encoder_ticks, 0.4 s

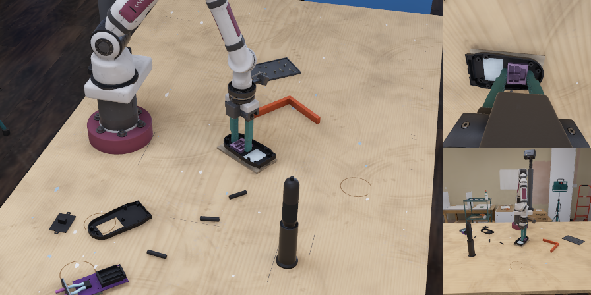R joints -2 35 124 -6 25 117, 327 12 29, 0 0 -100, -85 52 0, 37. Camera 686 -1460 1160, -21 77 -60, 96 26 -1
2024,2442,3453,1975,2335,3385,37

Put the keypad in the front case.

2023,2450,3451,1974,2328,3388,27
